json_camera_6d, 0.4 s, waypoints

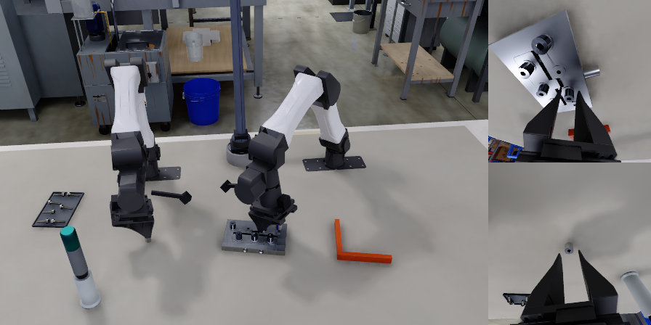R -252 177 1153, -17 84 52, 32 55 -77, 31. L 50 167 1171, 18 86 47, 61 -47 64, 28. Camera 847, -1 -81 -58
{"right": {"position": [-0.252, 0.177, 1.153], "rotation": [0.932, -0.033, 0.360, 0.318, 0.547, -0.774], "gripper": 0.031}, "left": {"position": [0.050, 0.167, 1.171], "rotation": [-0.773, -0.174, 0.610, 0.609, -0.474, 0.636], "gripper": 0.028}}

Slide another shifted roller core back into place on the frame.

{"right": {"position": [-0.252, 0.177, 1.153], "rotation": [0.933, -0.033, 0.360, 0.318, 0.548, -0.774], "gripper": 0.031}, "left": {"position": [0.049, 0.168, 1.170], "rotation": [-0.774, -0.173, 0.609, 0.609, -0.468, 0.641], "gripper": 0.025}}
